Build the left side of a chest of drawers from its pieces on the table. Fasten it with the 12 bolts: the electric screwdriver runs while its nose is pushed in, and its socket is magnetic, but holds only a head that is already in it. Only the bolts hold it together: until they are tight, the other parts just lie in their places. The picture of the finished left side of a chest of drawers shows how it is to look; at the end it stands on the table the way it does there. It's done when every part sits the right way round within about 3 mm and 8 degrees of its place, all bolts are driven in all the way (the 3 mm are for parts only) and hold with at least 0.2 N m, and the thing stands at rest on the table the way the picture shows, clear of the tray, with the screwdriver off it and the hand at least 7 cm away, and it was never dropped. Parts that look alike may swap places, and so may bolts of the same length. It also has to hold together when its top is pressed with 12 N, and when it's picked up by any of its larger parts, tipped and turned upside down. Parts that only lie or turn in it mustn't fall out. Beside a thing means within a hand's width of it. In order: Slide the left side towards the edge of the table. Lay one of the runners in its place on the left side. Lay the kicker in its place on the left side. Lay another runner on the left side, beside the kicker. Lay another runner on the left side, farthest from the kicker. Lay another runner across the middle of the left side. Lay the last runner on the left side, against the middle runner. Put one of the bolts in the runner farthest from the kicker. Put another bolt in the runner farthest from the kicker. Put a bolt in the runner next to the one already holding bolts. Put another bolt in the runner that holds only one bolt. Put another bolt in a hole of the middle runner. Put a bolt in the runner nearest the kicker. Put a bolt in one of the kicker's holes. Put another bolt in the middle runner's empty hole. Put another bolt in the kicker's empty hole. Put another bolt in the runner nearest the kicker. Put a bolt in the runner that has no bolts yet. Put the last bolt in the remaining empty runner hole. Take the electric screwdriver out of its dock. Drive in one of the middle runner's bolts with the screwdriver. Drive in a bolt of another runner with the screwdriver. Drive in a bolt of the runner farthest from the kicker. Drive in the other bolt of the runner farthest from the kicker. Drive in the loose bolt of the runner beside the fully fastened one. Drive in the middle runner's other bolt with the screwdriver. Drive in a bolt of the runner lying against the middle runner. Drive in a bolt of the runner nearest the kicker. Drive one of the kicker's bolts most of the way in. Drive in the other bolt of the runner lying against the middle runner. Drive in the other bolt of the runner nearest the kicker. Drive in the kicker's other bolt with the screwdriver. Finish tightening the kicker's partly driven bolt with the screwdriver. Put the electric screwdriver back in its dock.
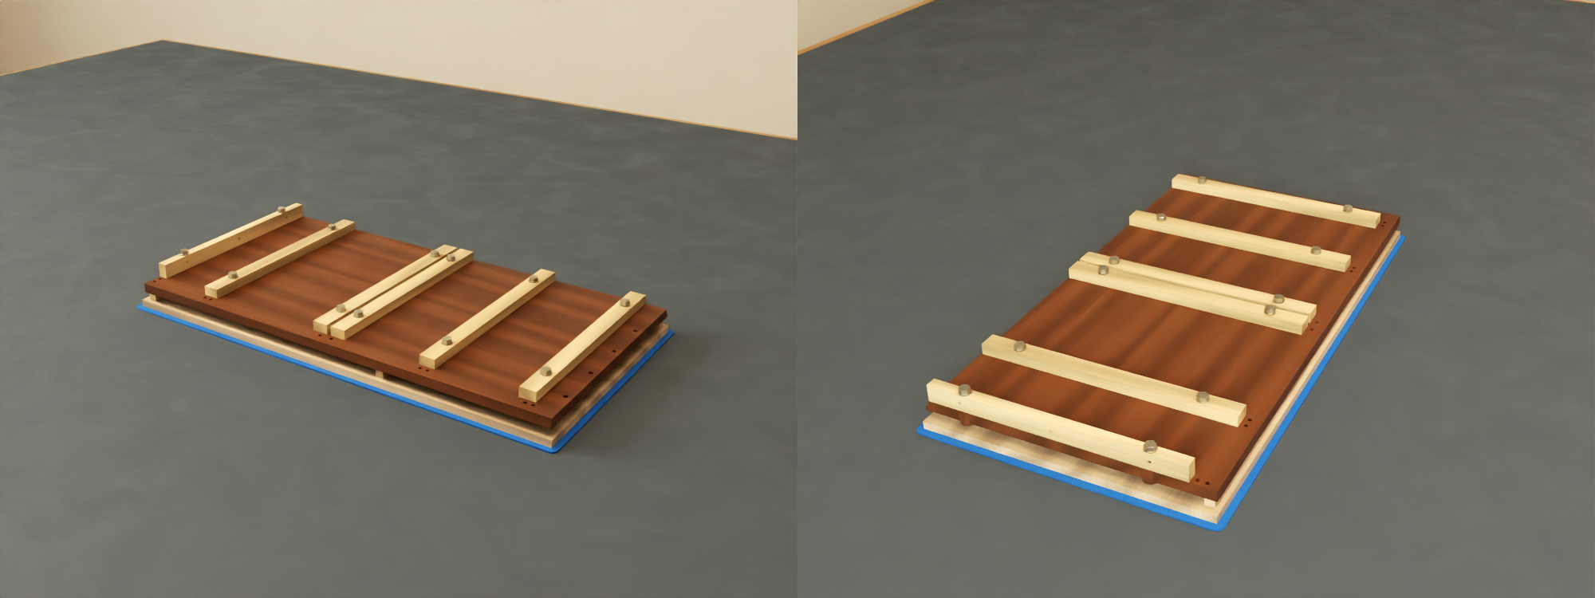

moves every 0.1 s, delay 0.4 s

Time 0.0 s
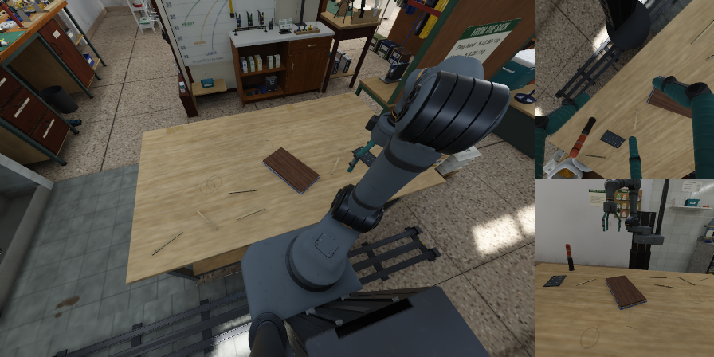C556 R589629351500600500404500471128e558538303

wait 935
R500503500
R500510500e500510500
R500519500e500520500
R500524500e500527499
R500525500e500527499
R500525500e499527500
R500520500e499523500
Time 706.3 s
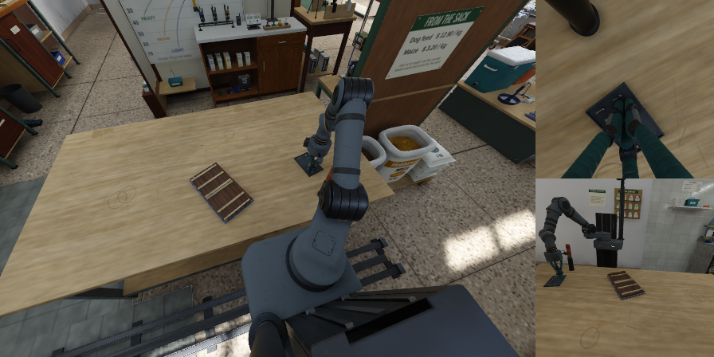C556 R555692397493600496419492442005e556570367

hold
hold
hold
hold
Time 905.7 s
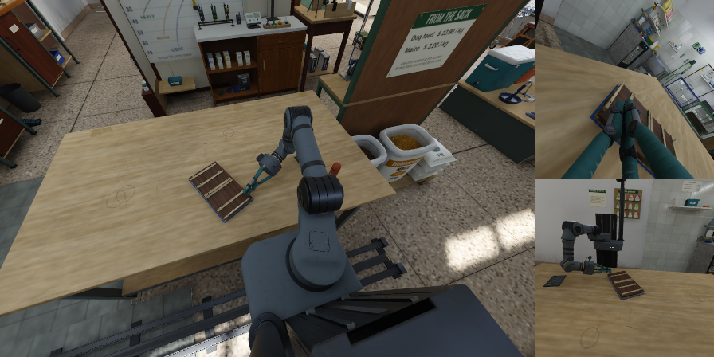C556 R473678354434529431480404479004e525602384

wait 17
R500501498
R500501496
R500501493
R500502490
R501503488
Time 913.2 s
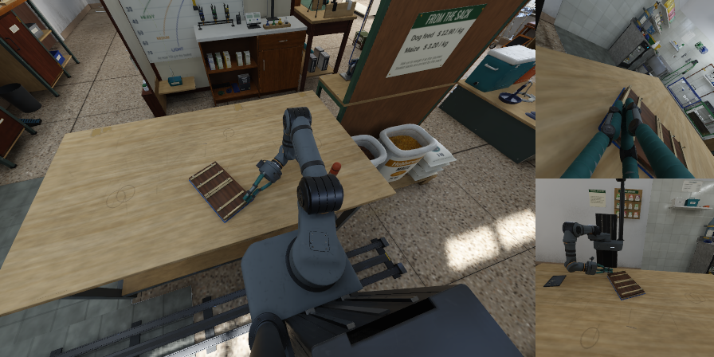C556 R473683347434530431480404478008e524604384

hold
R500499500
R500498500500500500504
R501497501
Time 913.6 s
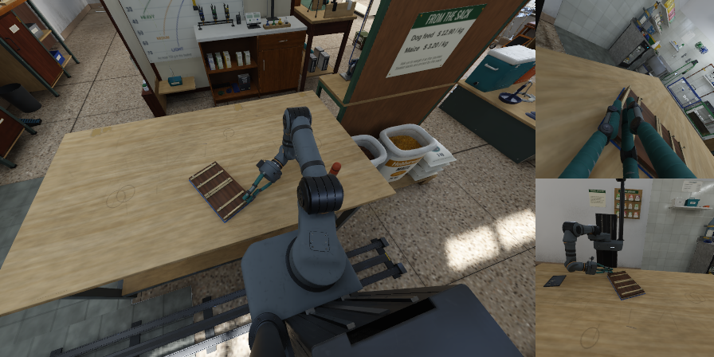C556 R473682347434529431480404478013e524603384

R503496504
R505492506
R504484504500500500497
R501479500
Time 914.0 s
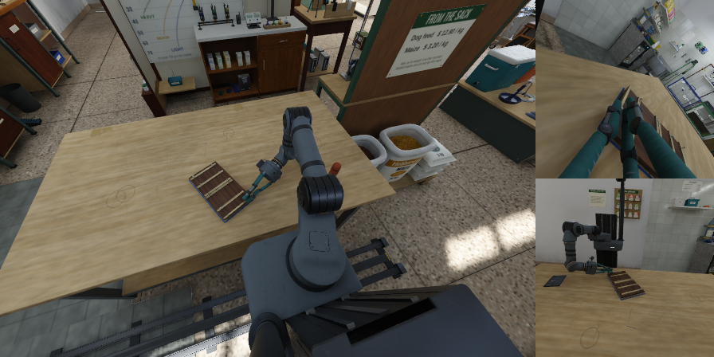C556 R474682347434530431480404478016e524603384

R500485499
R500494499
hold
hold
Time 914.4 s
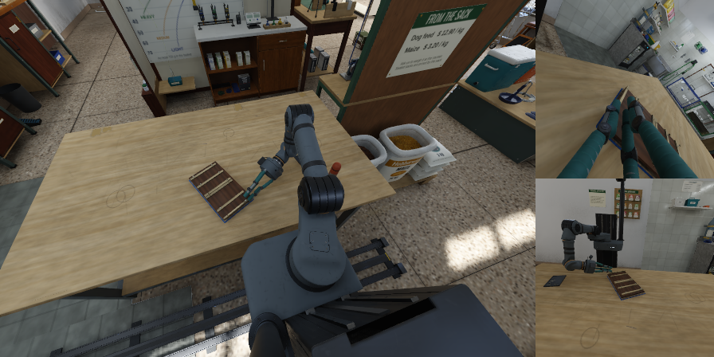C556 R475677349434530431480405478014e526597383

hold
hold
hold
hold
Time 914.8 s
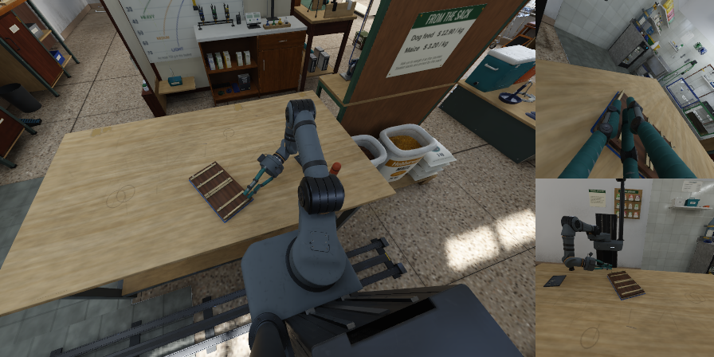C556 R475674348434530431480405478014e526595383

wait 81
R500500501500500500503
R503496504500500499503
R508492509500501498503
R516492516500503489495
R523495522500506477500
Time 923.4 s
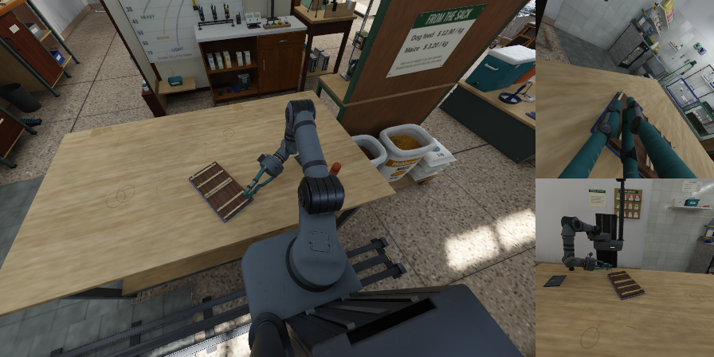C556 R475674348434530431480404478014e526596383

R526499524500510469500
R526502525500514465500
R525504525500518465500
R524504525500520465500
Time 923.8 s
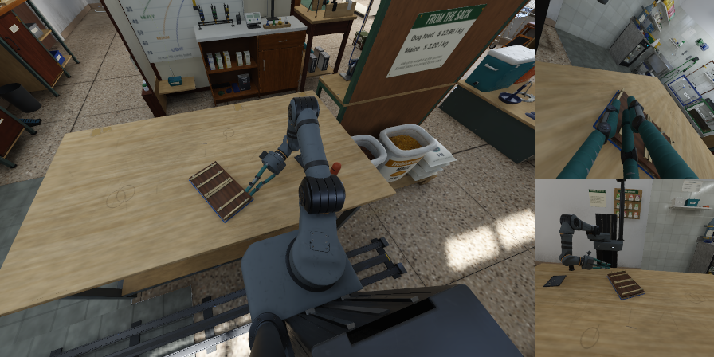C556 R481671355437541434463409480012e530587380

R524504525500523467500
R523503525500525469500
R523502524500527471500
R524502524500529473500
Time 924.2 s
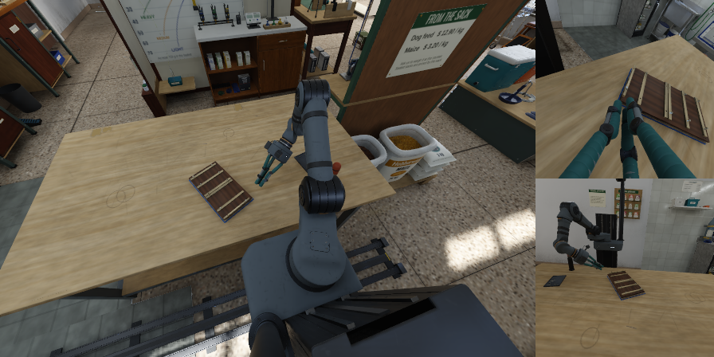C556 R492672366451570449420440496012e531570373

R523502524501531475500
R523503523501533477500
R522503522502534479500
R522502522502535481500
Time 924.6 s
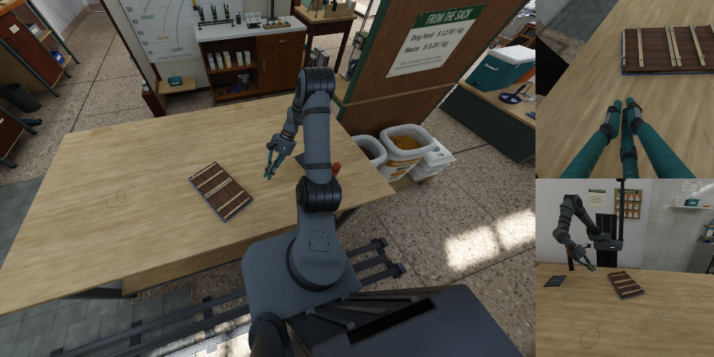C556 R501673375465586463407474527012e529562366

R521502521503536483500
R521503521503537485500
R521503521503538486500
R520503521504538488500
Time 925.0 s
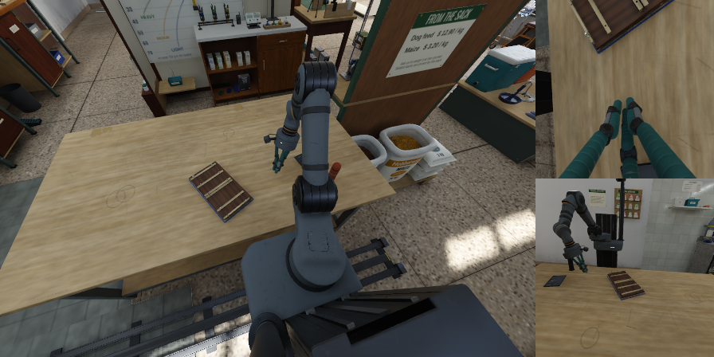C556 R511674385481596478427501569012e527558363

R519503520505538490500
R519502518504539491500
R519502518504539492500
R519502519505540494500
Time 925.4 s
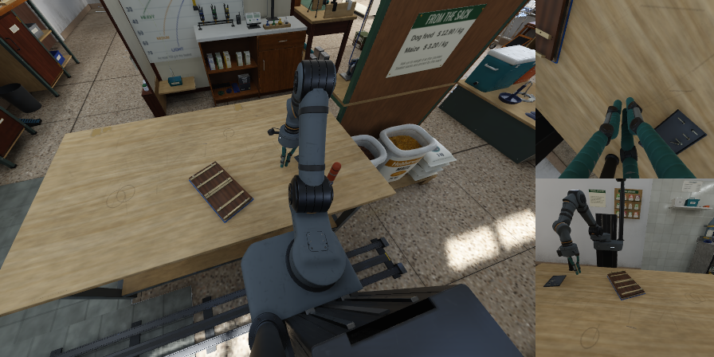C556 R520675394492599490476508597012e526558362

R520503520505540495500
R521504520505539496500
R521504521505537497500
R520505521504534498500
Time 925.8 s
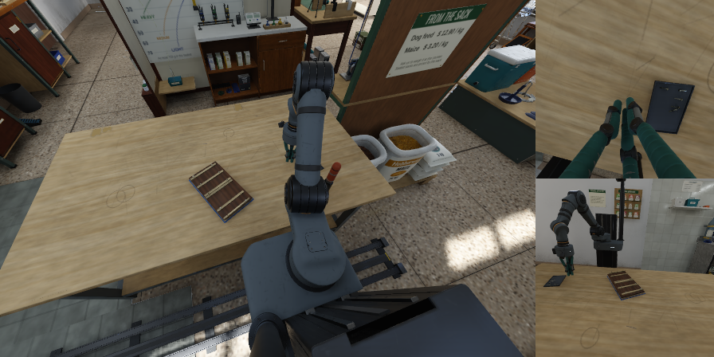C556 R530676403501600499541501591012e526559364

R517506518503523499500
R514508514502511499500
R509506508501504499500
hold
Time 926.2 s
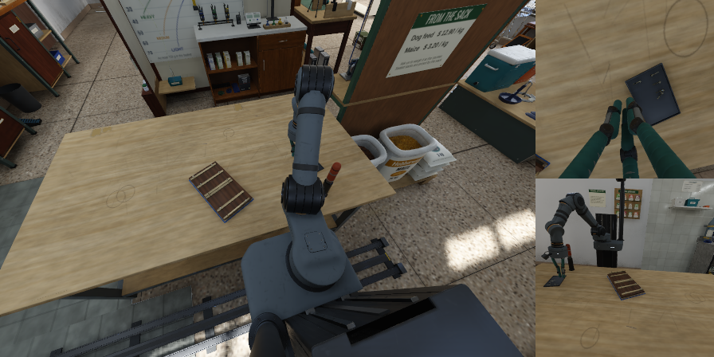C556 R538677411505600503579494561012e529564367

hold
hold
hold
hold
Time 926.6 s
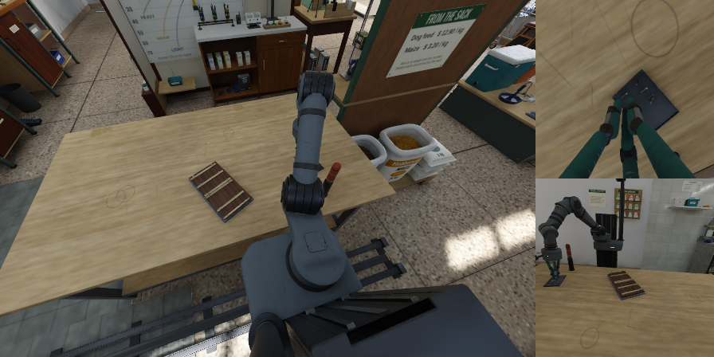C556 R543680416507600503588493547012e531568370

hold
hold
hold
hold
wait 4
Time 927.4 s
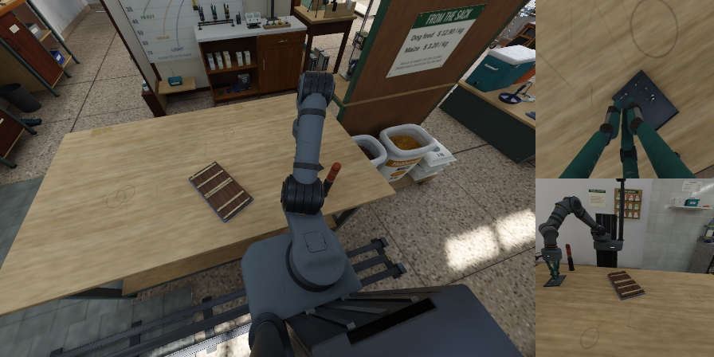C556 R542680416507600504588492547012e531567370

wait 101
R500500501500499500496
R500501502500495501500
R500501504499489501500
R500504507498482502500
R499507510497476503500
R498509513497473503500
R498510514498474503500
R498513511499481503500
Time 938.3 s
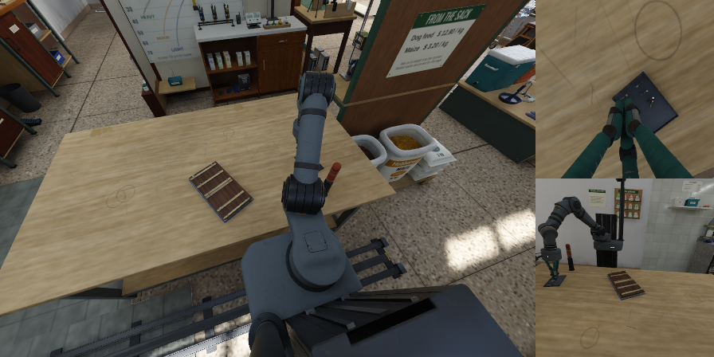C556 R542680417506600504582493557005e532569371

R500514507500490502500
R500510504500496501500
hold
hold
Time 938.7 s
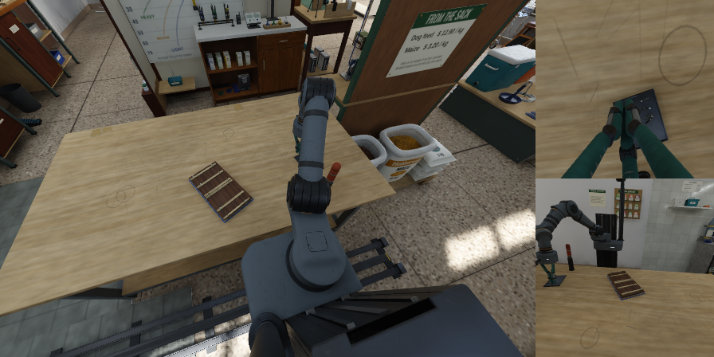C556 R542685423500600500553500585005e535576376

hold
hold
hold
hold
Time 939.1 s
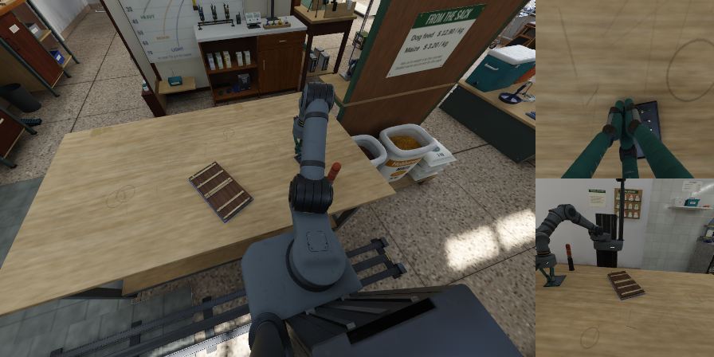C556 R542688424500600500550501587005e536579377

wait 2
R500501500
R500503500
R500504500
R500504500
R500503500
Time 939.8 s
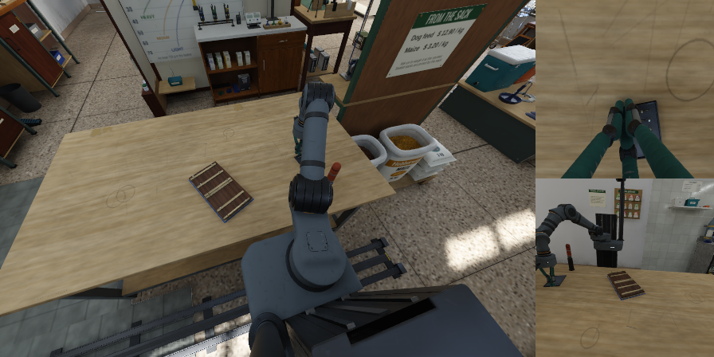C556 R542688424500600500550500586005e536579377

hold
R500500500
hold
hold
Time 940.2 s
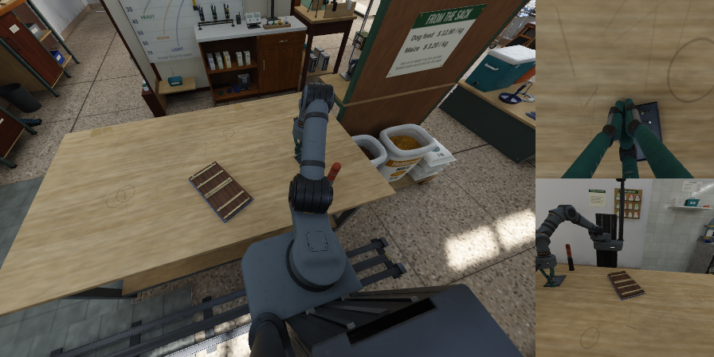C556 R542689424500600500550500586005e536580378

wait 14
R499499500
R500499499
R501499498
R502500497
R502500497
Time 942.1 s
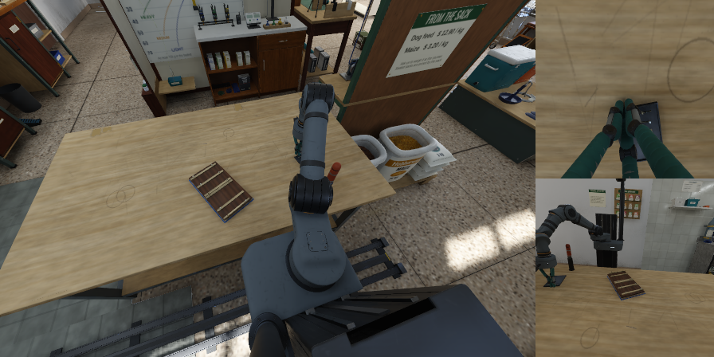C556 R542689424500600500550500586005e536579378

R501500496
R501500496
R502500496
R502499497
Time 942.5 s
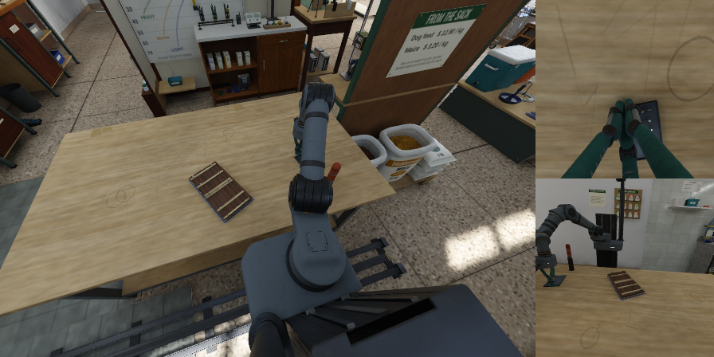C556 R542689423500600500550500586005e536578377

R500497499
R499494500500501499507
R499490499500504499500
R500487496500511499500
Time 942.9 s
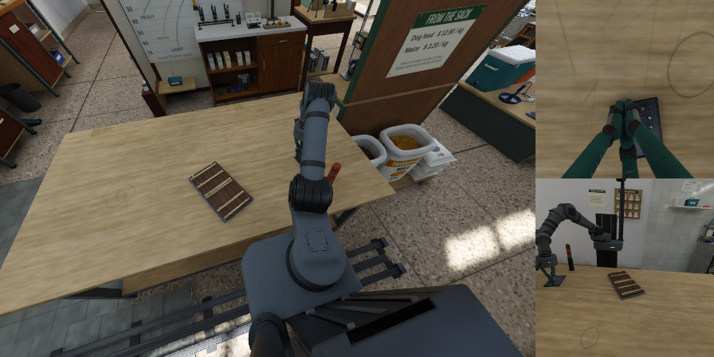C556 R543689421500600500550500586005e537577376

R500488493501520499500
R499490491501529498500
R499492490501534497500
R499493491501535497500
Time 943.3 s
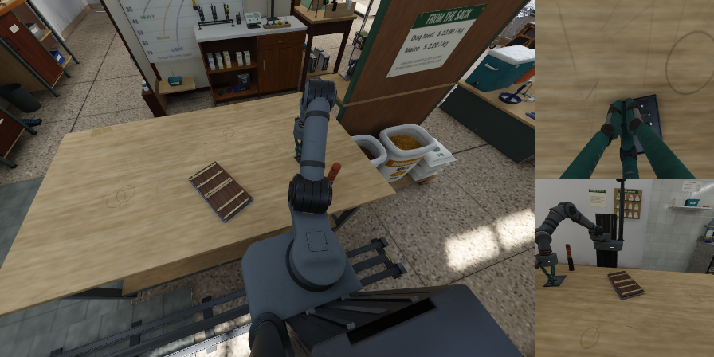C556 R543686421500600500554500584012e536574375

R500494492501534497500
R500495493501530497500
R500497495501523498500
R500499498501515498500
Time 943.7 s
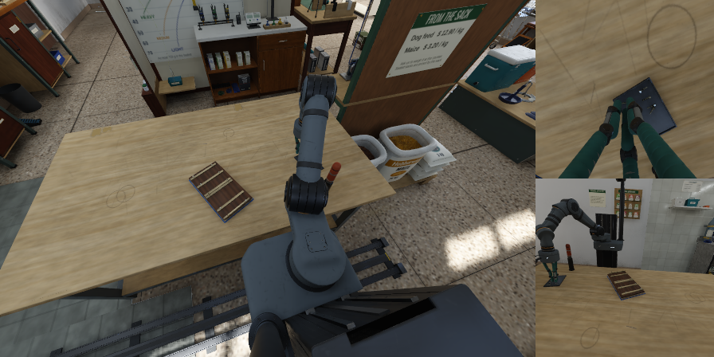C556 R542681417504600502588496547012e532569371

R500500499
hold
R500500500500500500500
hold
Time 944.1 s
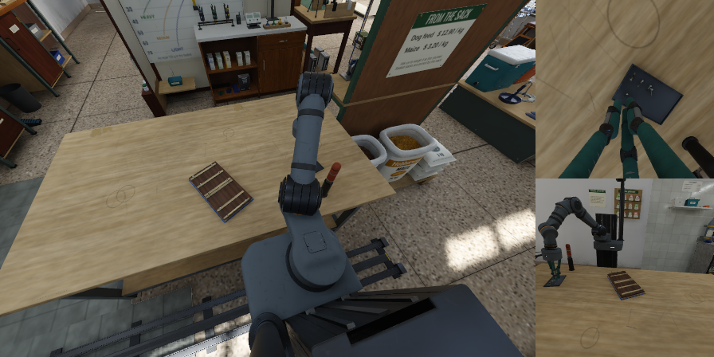C556 R542680415508600502599492514012e529568369

hold
hold
hold
hold
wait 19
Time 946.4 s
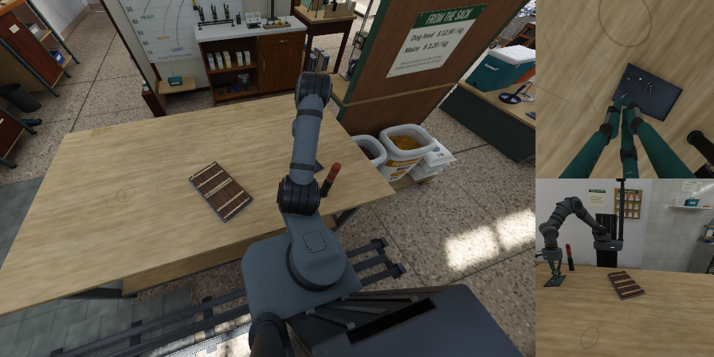C556 R542680415508600501599492513012e529568369

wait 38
R502503501500499500500
R504506502500497500500
R505511503500496500500
R506516504500495500500
R505517503
R502514501
R500508501
hold
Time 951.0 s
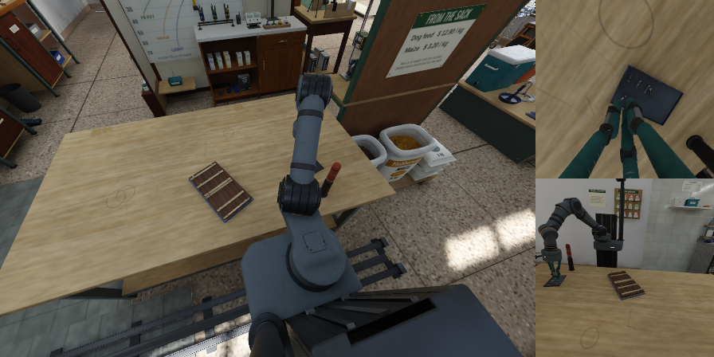C556 R544684416508600502598492518012e531571371

R500500500
hold
hold
R500500500500499500500
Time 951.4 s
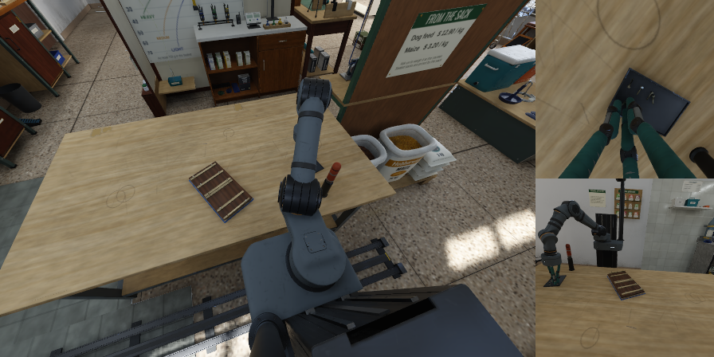C556 R545688416508600502598492519012e531574373

hold
hold
hold
hold
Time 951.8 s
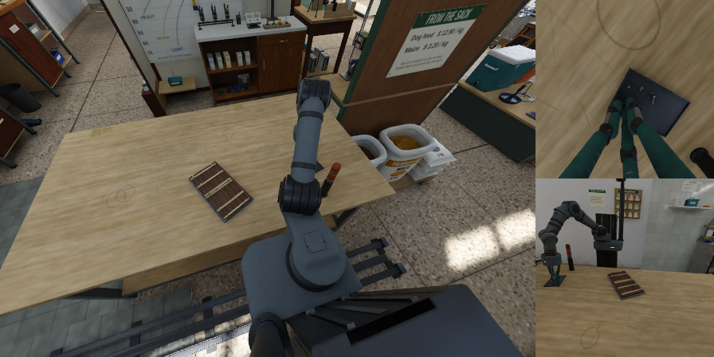C556 R545688416508600502598492519012e531574373

R500501500
R501502500
R501503500
R501504500
R500504500
R500504500
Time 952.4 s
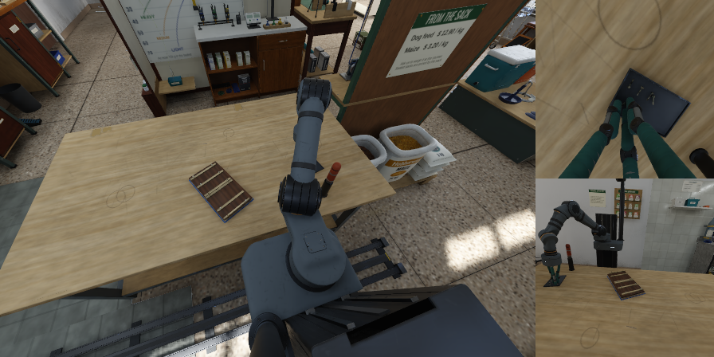C556 R545689416508600502598492520012e531574373

R500500500
hold
hold
hold
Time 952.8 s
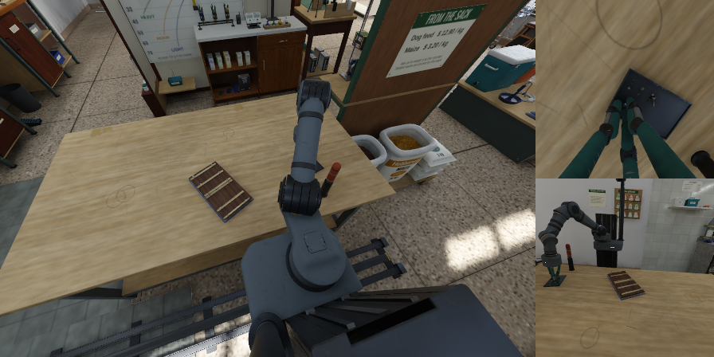C556 R545690416508600502598492520012e532575374

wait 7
R500500500500500500488
hold
hold
hold
hold
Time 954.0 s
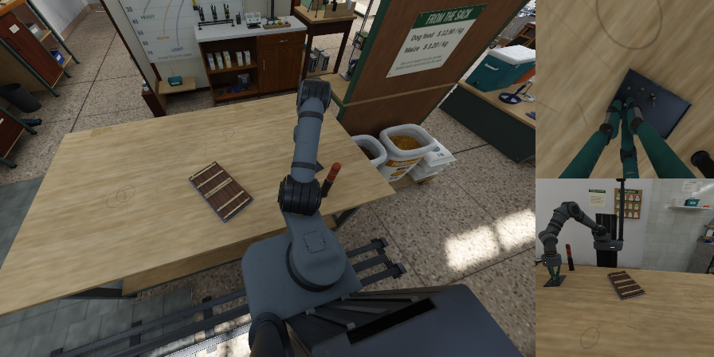C556 R545690416508600502598492520012e532575373

hold
hold
hold
hold
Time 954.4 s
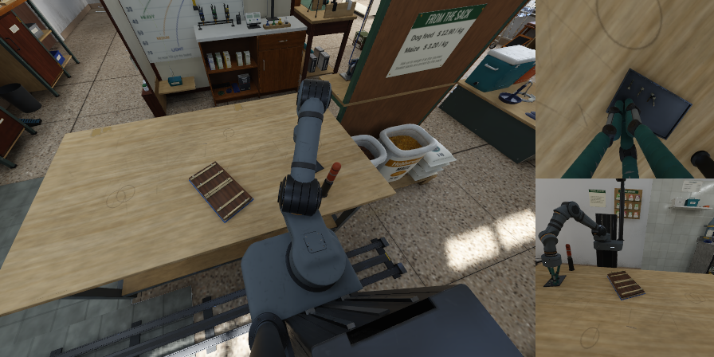C556 R545690416508600502598492520005e532575373

hold
hold
hold
hold
